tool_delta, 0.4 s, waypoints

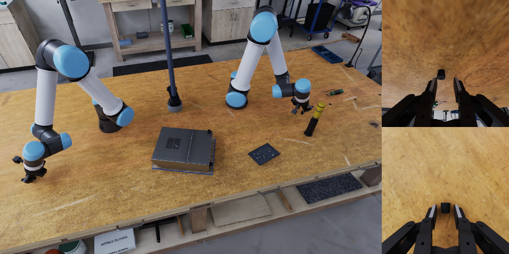R -802 972 681, -48 87 14, 27 0 96, 32. L 682 947 1156, 36 86 36, -70 -1 72, 32. Camera 999, -1 69 73, 100 2 0

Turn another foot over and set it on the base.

R501500500500500500480
